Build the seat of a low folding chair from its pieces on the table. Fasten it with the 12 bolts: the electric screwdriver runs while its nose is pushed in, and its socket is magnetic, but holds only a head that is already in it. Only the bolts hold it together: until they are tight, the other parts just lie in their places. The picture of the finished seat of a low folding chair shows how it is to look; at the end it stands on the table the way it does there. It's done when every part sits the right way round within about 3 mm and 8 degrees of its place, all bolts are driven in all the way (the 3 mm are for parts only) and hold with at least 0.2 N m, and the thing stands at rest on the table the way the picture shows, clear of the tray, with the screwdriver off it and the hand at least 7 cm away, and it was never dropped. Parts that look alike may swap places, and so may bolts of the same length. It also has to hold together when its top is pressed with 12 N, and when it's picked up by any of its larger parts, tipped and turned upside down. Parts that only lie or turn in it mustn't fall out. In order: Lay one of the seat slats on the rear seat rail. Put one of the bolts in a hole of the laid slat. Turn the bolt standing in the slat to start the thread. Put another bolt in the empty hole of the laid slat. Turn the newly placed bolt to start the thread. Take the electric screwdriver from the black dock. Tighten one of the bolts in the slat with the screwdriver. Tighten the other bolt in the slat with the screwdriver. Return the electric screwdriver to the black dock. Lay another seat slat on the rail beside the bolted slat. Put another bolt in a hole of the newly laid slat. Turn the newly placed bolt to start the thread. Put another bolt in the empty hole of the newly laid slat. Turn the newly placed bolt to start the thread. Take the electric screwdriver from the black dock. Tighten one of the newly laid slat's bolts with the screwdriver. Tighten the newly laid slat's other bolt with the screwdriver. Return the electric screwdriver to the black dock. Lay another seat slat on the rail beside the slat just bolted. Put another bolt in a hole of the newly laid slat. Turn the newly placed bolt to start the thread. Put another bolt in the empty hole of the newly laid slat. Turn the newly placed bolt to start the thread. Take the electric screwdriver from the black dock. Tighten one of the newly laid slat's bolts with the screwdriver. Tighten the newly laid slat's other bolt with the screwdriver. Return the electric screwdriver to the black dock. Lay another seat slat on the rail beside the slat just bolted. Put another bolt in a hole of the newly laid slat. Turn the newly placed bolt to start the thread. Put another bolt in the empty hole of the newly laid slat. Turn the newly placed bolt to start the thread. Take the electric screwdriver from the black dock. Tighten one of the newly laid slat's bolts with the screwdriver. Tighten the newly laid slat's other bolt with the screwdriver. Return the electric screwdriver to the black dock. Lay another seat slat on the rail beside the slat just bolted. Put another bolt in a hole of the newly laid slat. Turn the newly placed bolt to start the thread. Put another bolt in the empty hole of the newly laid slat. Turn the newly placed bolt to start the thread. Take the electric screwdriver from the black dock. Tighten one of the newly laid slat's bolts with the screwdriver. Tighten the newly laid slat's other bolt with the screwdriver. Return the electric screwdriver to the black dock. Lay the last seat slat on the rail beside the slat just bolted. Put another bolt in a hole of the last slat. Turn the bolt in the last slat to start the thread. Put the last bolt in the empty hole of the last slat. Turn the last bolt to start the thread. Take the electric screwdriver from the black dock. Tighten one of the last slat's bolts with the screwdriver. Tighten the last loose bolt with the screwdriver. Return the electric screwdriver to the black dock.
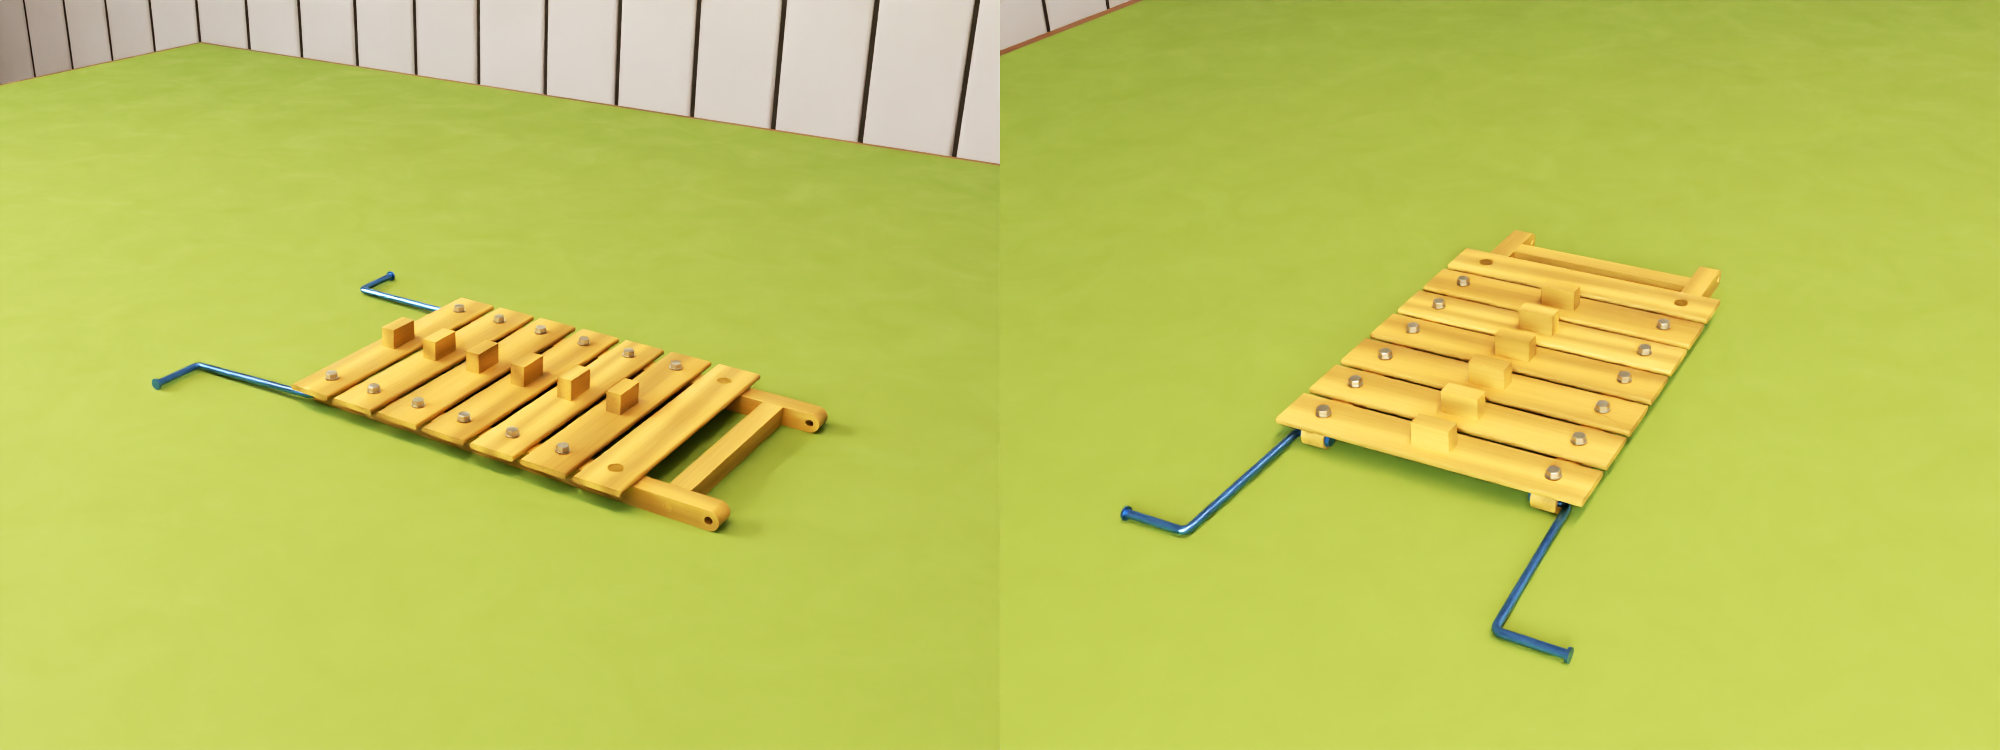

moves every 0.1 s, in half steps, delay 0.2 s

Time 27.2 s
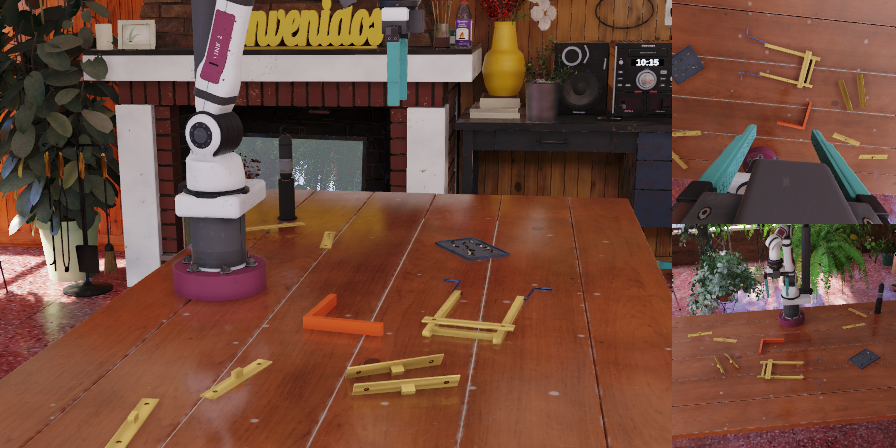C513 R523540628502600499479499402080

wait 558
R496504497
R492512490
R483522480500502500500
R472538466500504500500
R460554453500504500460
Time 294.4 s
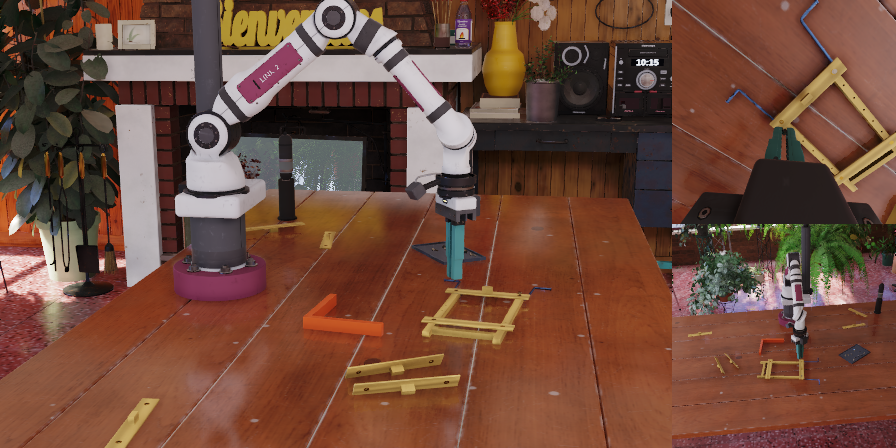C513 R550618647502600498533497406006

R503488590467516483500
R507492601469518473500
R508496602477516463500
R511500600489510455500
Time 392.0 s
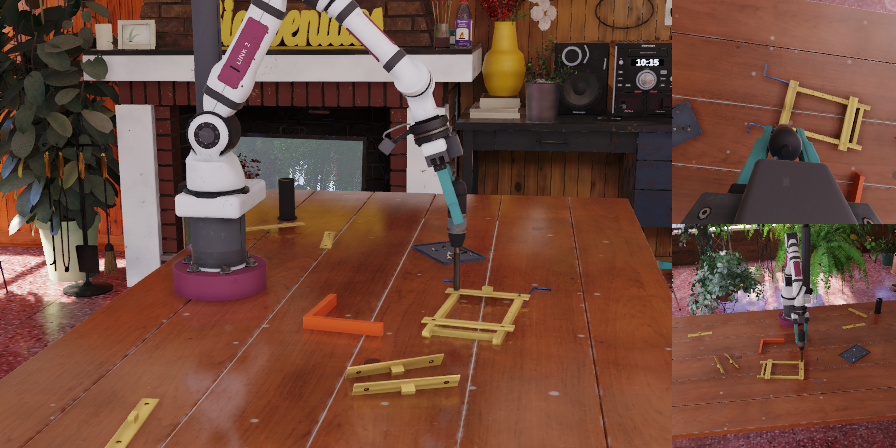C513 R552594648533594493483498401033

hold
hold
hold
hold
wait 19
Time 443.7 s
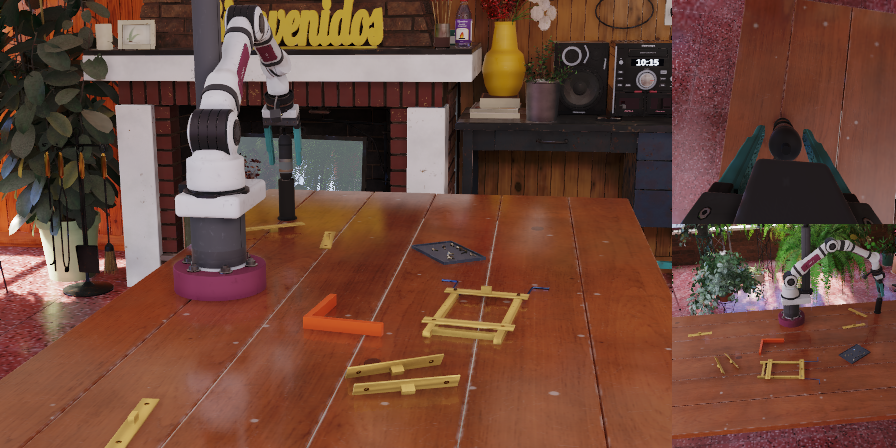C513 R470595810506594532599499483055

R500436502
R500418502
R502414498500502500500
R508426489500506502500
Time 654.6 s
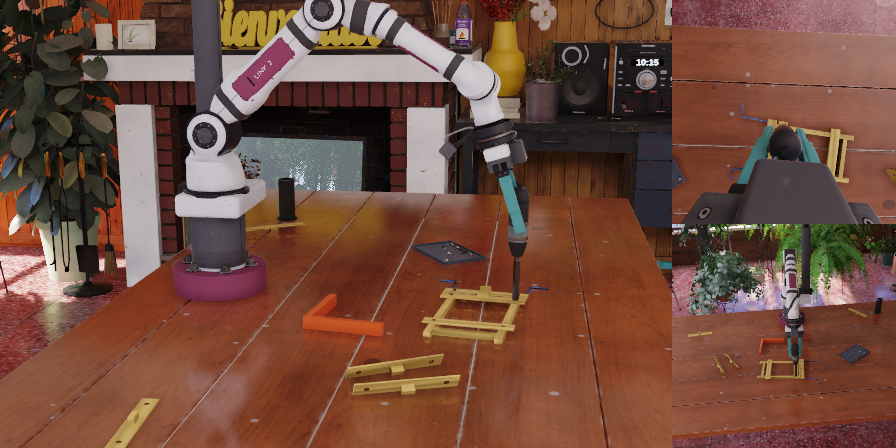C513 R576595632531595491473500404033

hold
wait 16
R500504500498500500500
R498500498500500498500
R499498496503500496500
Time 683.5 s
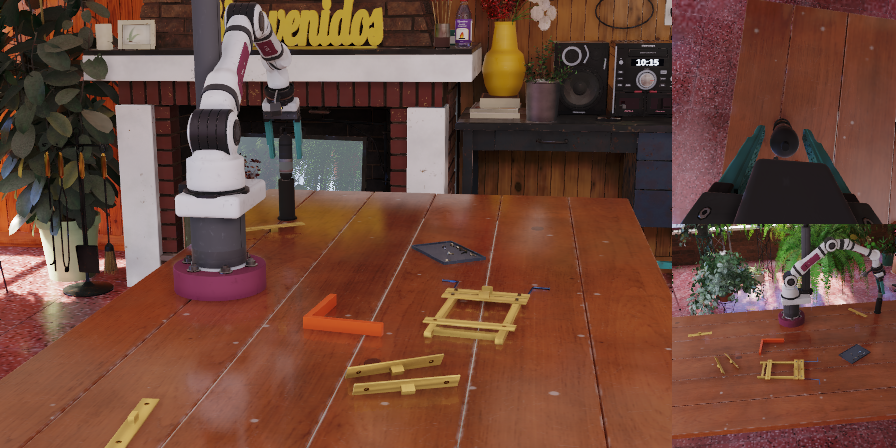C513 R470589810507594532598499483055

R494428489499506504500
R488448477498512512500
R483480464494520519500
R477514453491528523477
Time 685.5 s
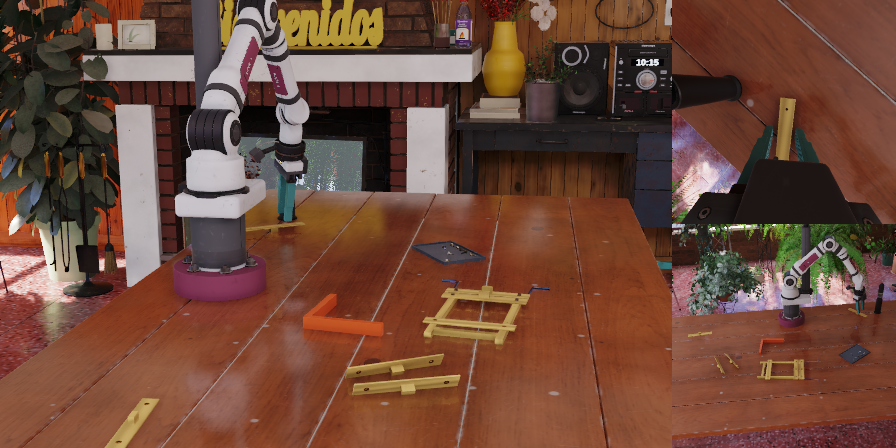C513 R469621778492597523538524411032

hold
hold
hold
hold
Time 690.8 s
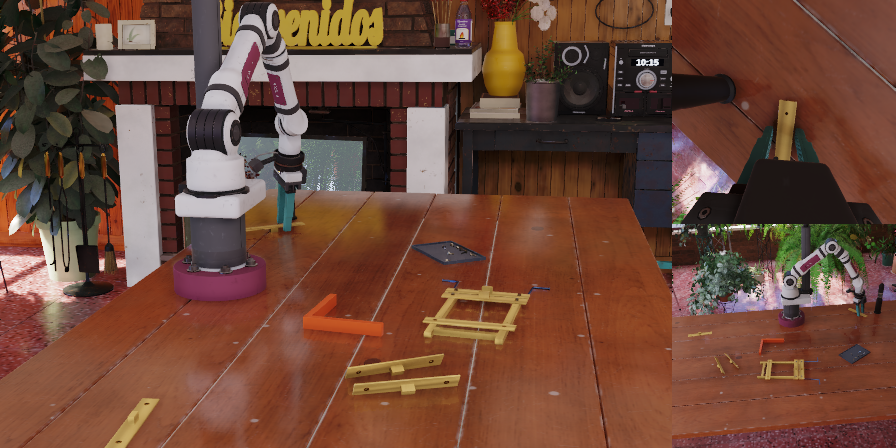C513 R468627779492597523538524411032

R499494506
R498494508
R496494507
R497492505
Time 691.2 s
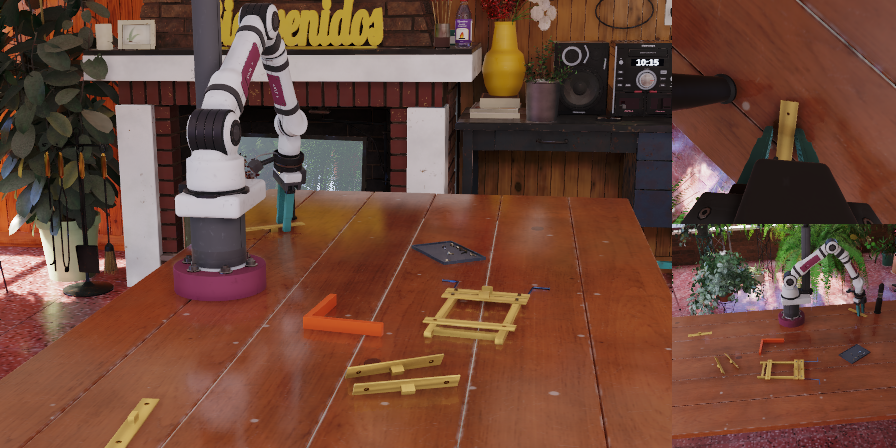C513 R468627780492597523539524411032

R498490502
R500488498
R503490495
R505492495
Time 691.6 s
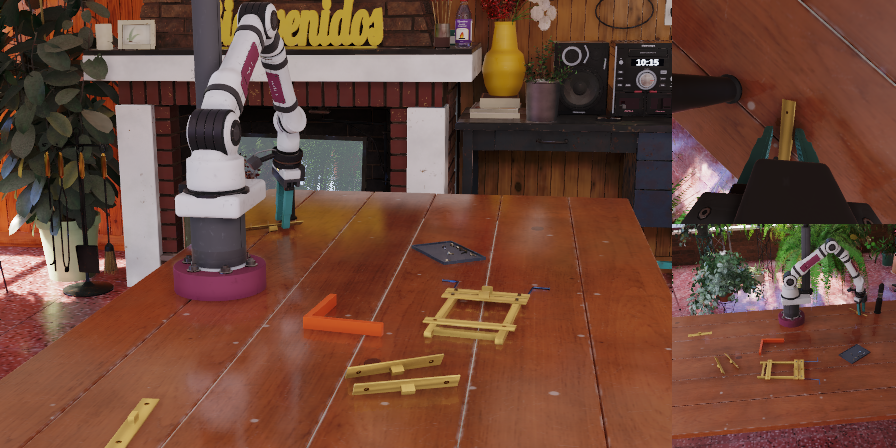C513 R467625780492597523538524411032

R503494496
hold
R500500500
R500500500500500500484
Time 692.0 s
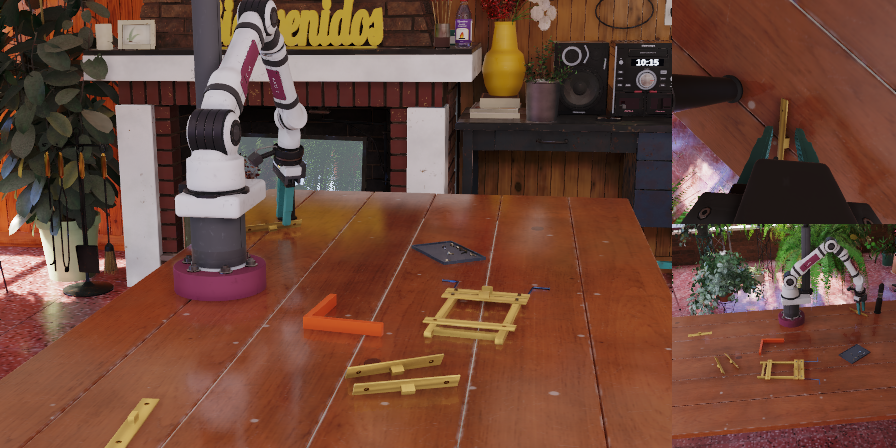C513 R468623779492597523538525411032

R500500500
hold
hold
hold
hold
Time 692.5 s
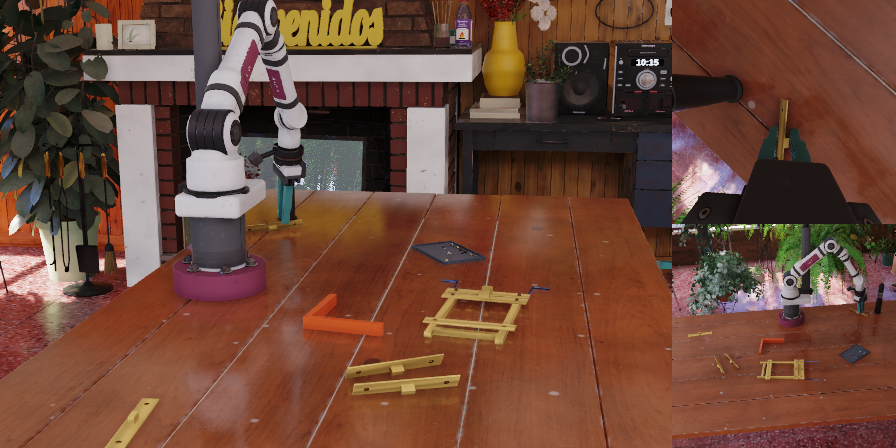C513 R468623779492597523538525411016

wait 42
R500502500
R500504500500498500500
R500508502
R499512504500498500500
R499514506
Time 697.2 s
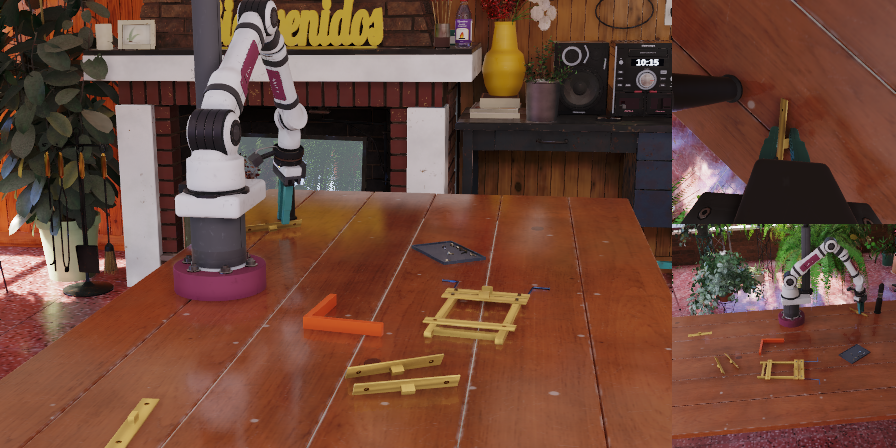C513 R468624780492597523539524411016

R499512504
R500508502
hold
hold
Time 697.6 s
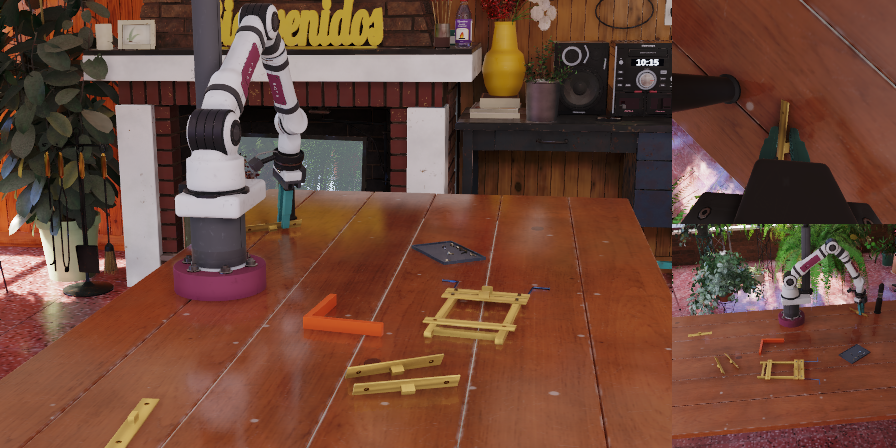C513 R468627780492597523540524412016

R500500500500500500496
hold
hold
hold
R500500500500500500497
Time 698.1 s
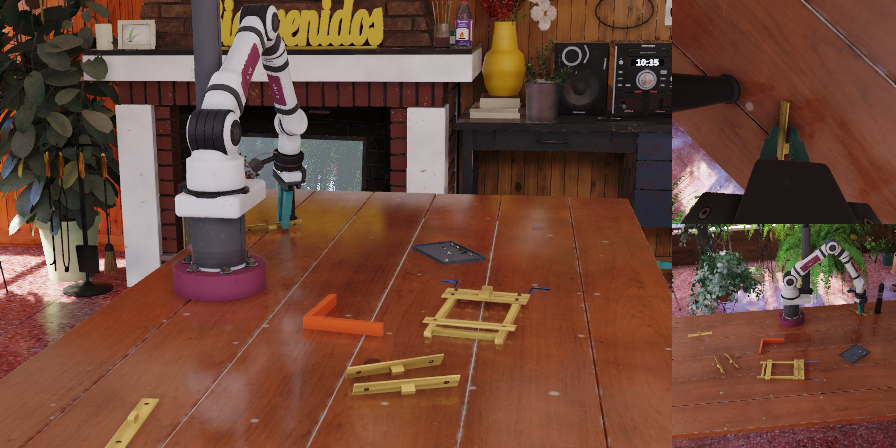C513 R468627780492597523540524412012

hold
R500500500500500500497
hold
hold
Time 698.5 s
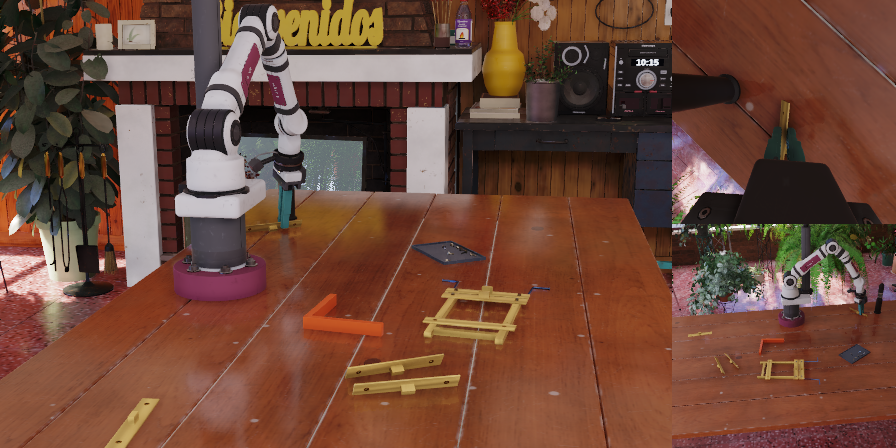C513 R468626781492597523540525412004

hold
R501504496500500500497
hold
hold
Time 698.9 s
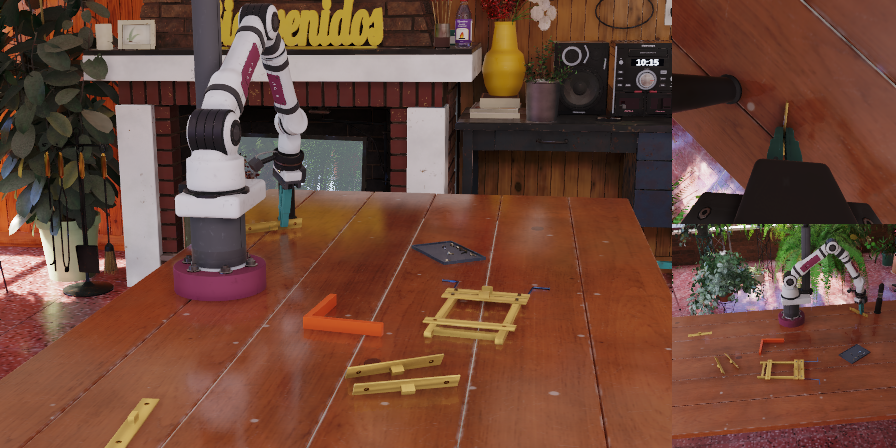C513 R468626781491597524540525412002

R498504498498500498505
hold
hold
hold
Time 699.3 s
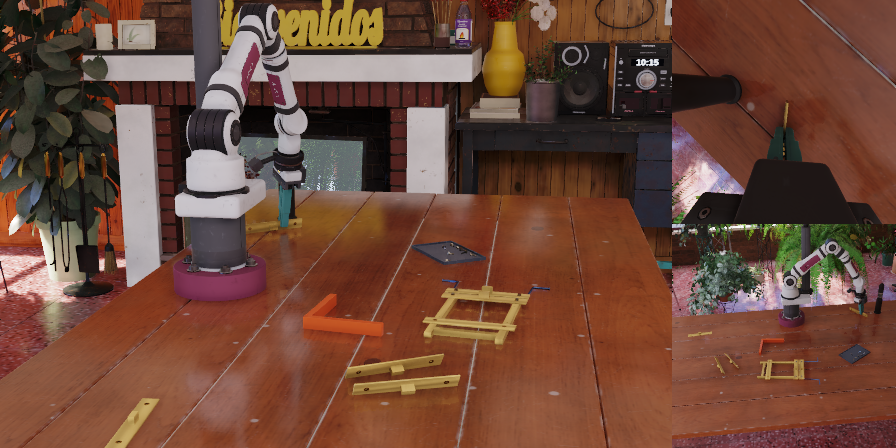C513 R468626781492597524540525412002

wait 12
R500502498
R500500498
R502494498
R502486500
R504482499498500500500
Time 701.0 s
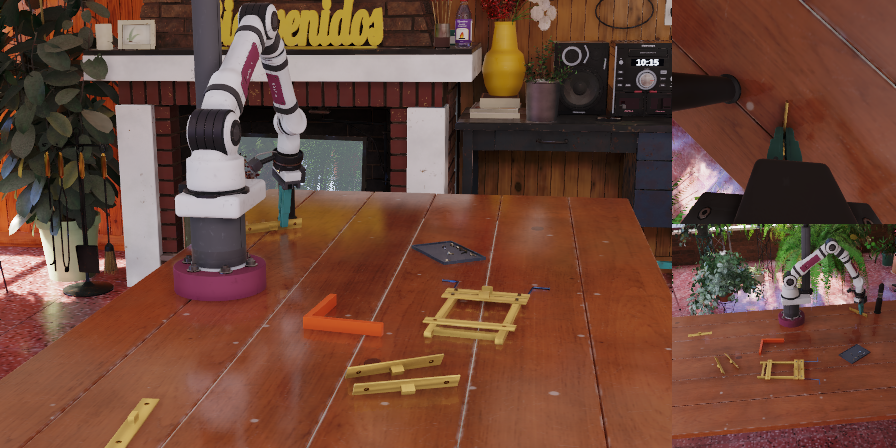C513 R468626780492597524540525412002

R511482488494498499500
R520484471489498496500
R532486453480496490500
R543490435469494482500
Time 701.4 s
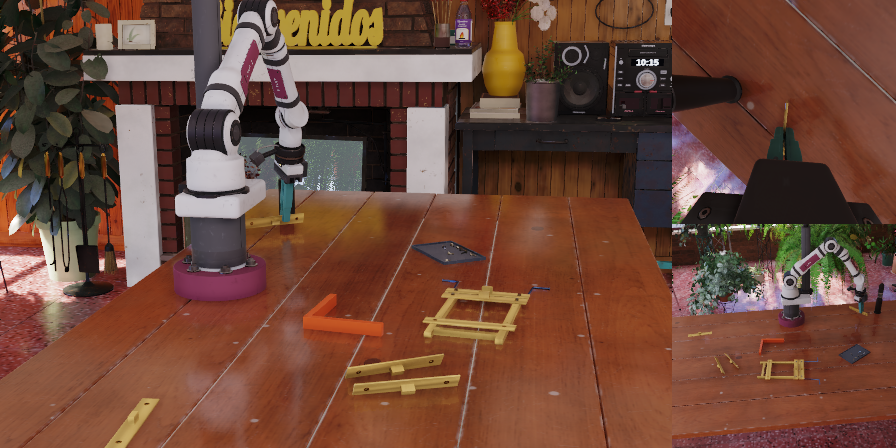C513 R470622777493598520541521411002

R556498415458494475500
R566502403449494471500
R572500396441492466500
R572498394440490466500
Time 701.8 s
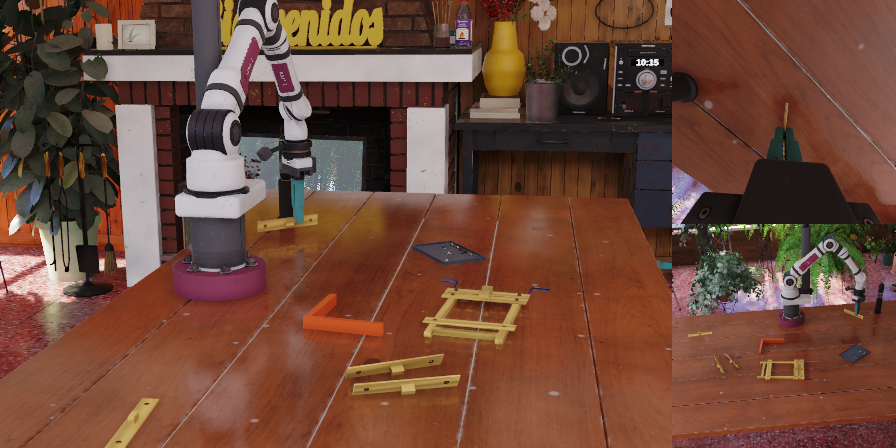C513 R481621761508599493546490412002

R571494400443490466500
R565494407447492469500
R559496418456494473500
R548502434467494479500
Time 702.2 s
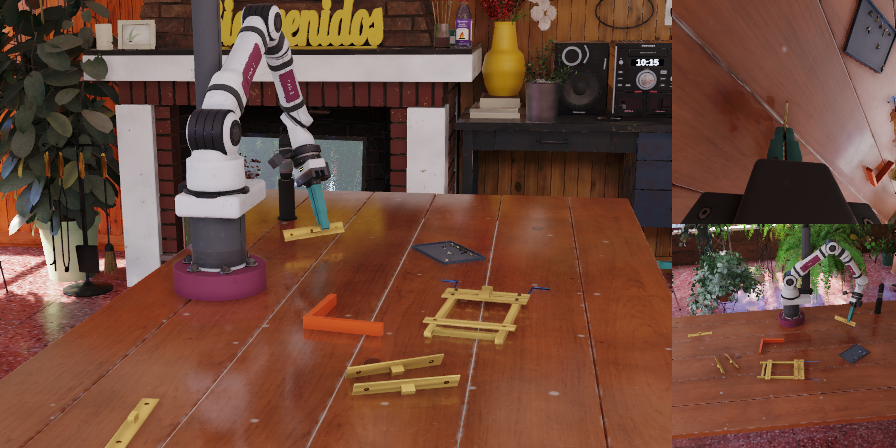C513 R496620739530585457544447428002

R532510453478496487500
R518514471487498493500
R509514485
R503512495
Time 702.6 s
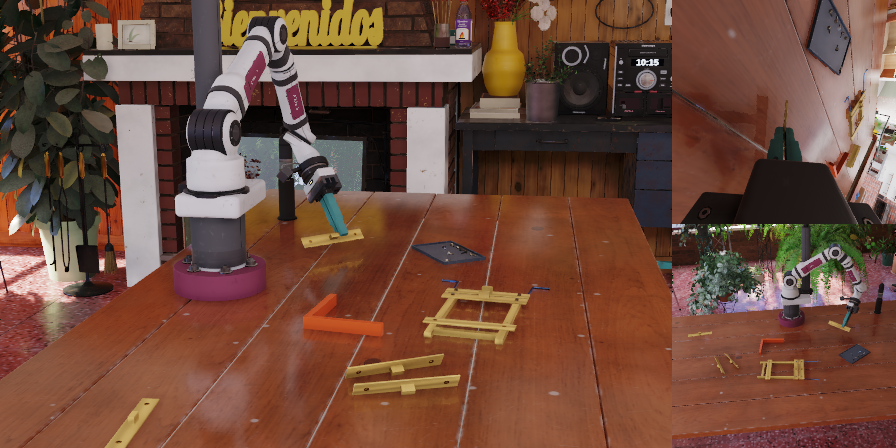C513 R503621729539573444540431439002

R500508498
R500504498
hold
hold
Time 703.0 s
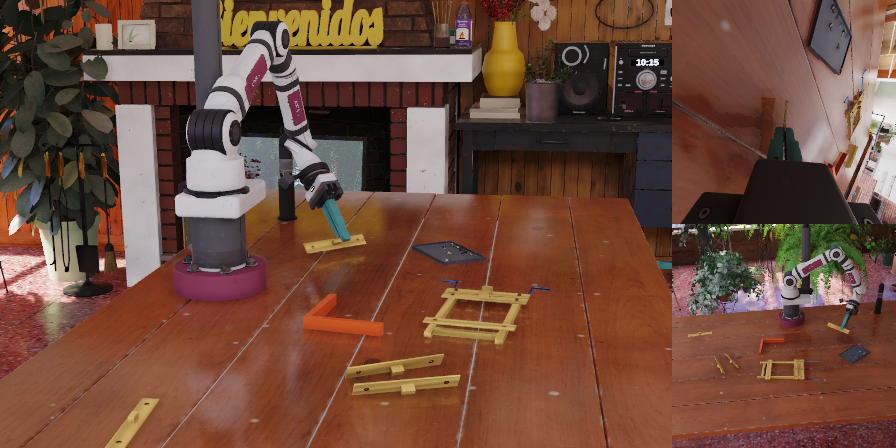C513 R504623728540572443540431440002

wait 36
R500504500502500500500
R502506500504500501500
R502510498506500501500
R502512498506498501500
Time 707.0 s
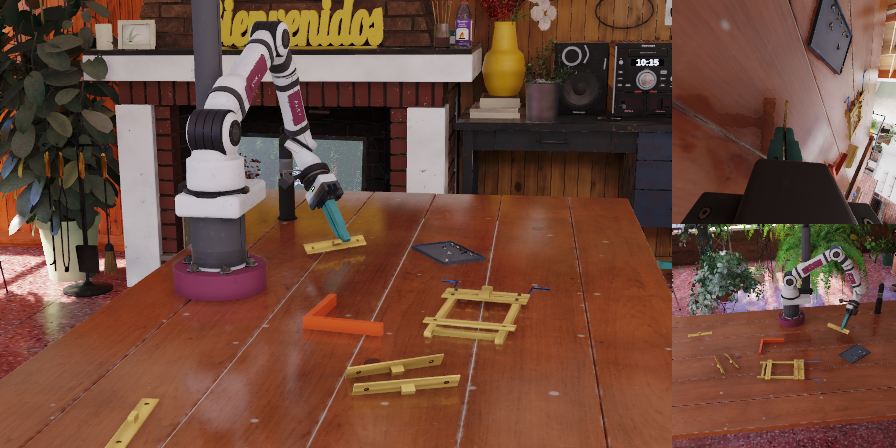C513 R504624728539573444540432439002

R502512500
R500508500500500502515
R500502500500500502507
hold
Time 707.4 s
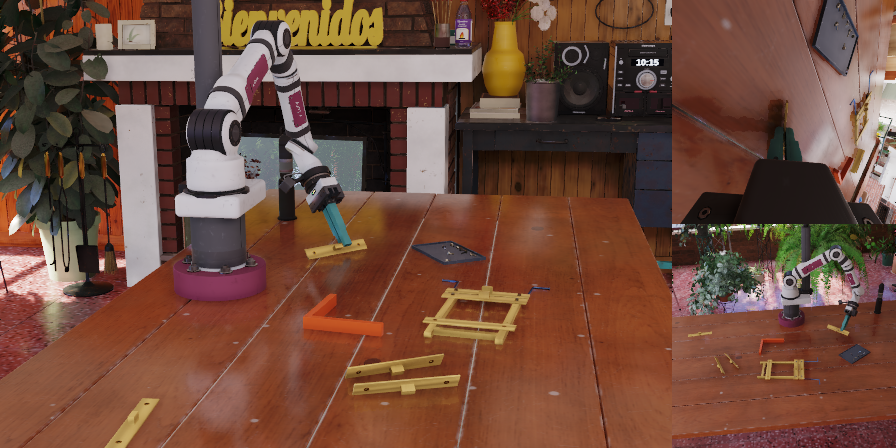C513 R504626728539575446541434438002

R497506504502500500496
hold
hold
hold
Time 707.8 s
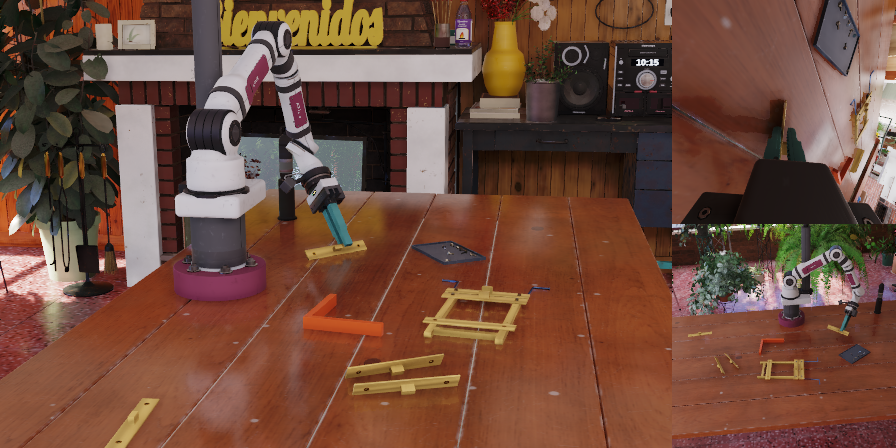C513 R504626728539574446541433438009

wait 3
R498502502502500500503
R498502502502500500503
R500502502502500500503
R500504502502500500503
R499504504502500500503
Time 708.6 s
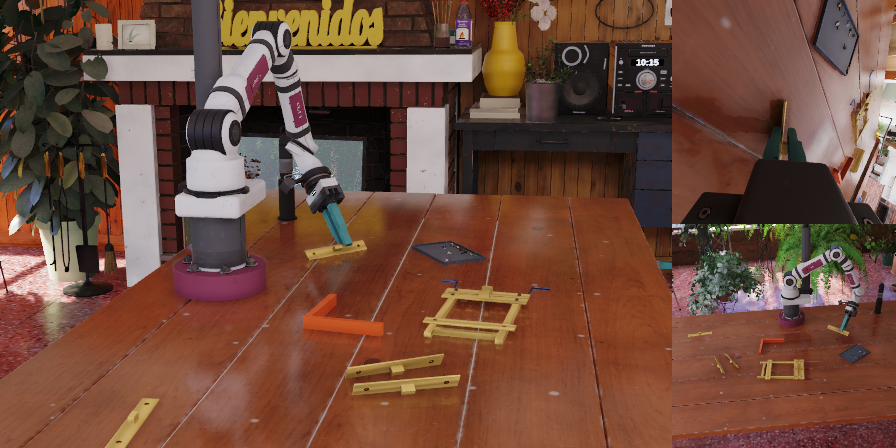C513 R504626727539574446541433438011

R497504504502500500503
R497504504502500502497
hold
R497506505
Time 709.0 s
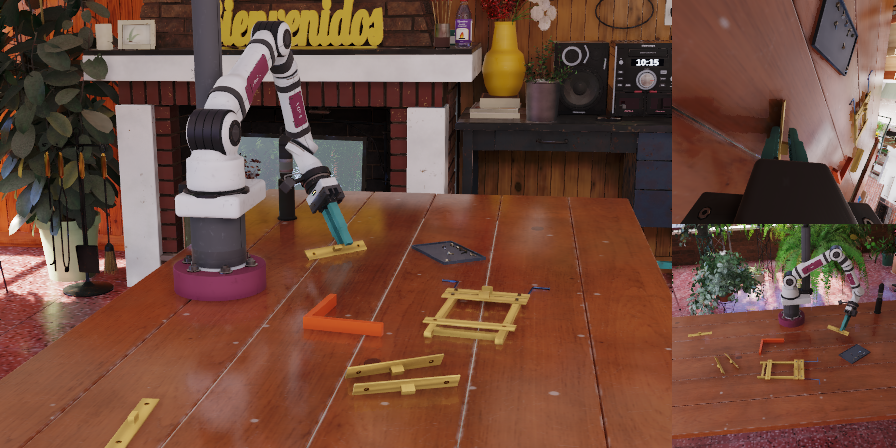C513 R504626727539574446541433438013

R497502505
R496500509
R493498513
R489494512
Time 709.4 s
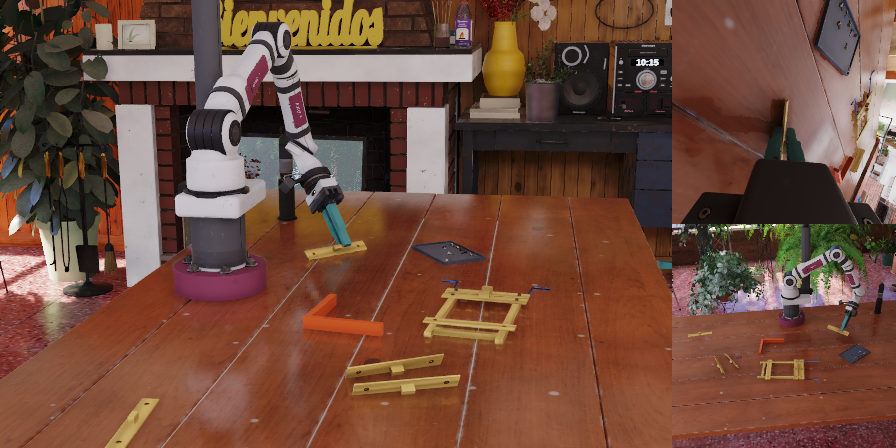C513 R503626729539575446541434438007

R490488510
R492480511502504498500
R493478507507514497520
R494478499513526498500
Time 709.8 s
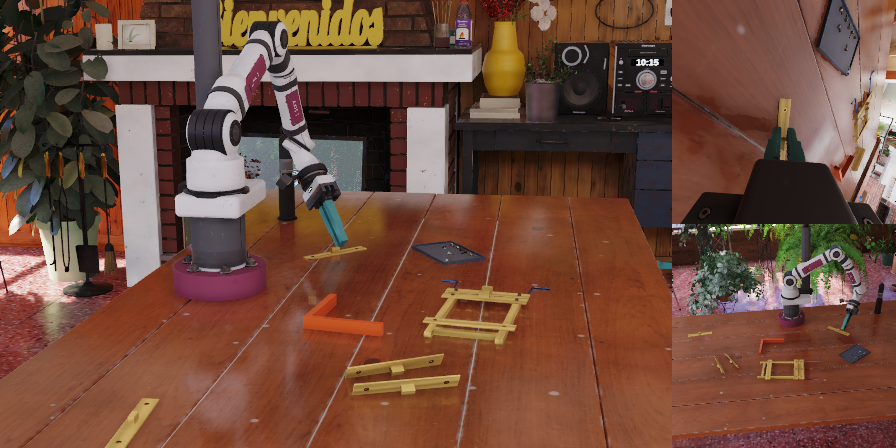C513 R501623731539575447540434436008

R493484493521540496500
R492492488527554495500
R491498486534566494500
R490500488538574493500
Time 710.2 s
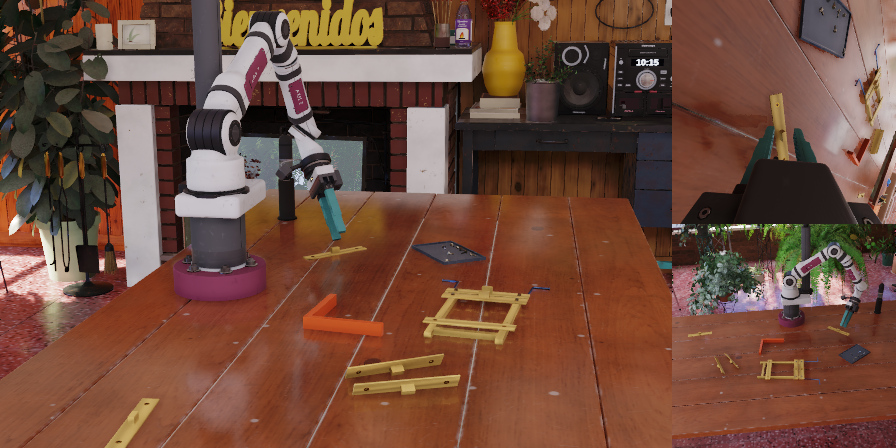C513 R500620730529581448523442422028

R492500490538576493500
R496500491538576493500
R496500489538574493500
R496500491538574493500
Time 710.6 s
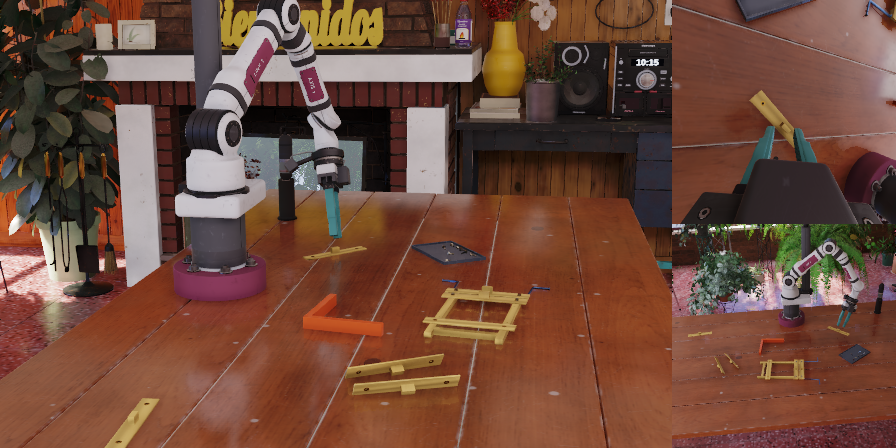C513 R498621729508592463473466410028

R496500491536568493500
R498502489530558494500
R500504490523544496500
R501506494515530497500
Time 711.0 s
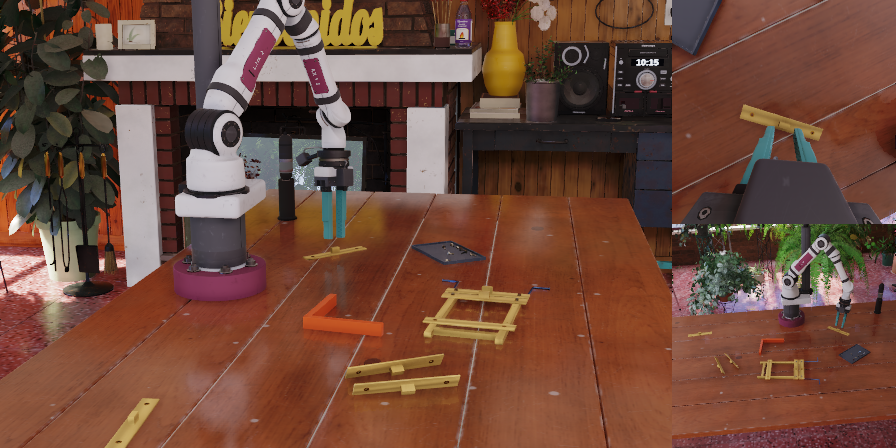C513 R497621727500599490426493434028

R501508496509516498500
R500512498
R500510500
R500506502
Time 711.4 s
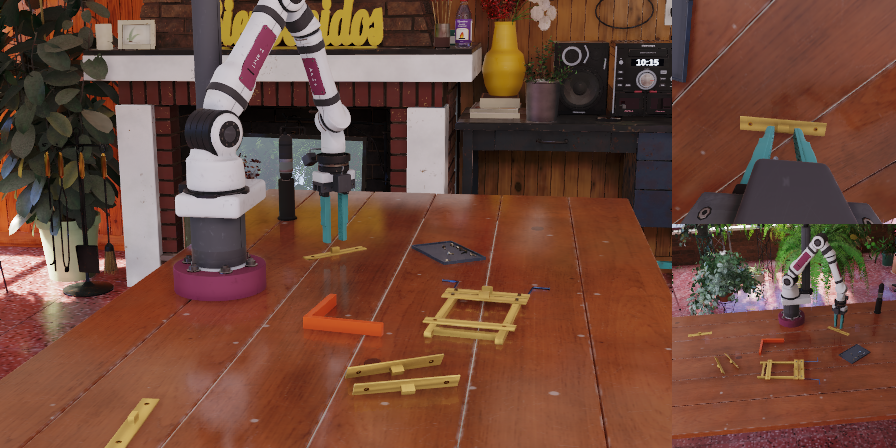C513 R497622726501600498416499445028

hold
R500502500
hold
hold
hold
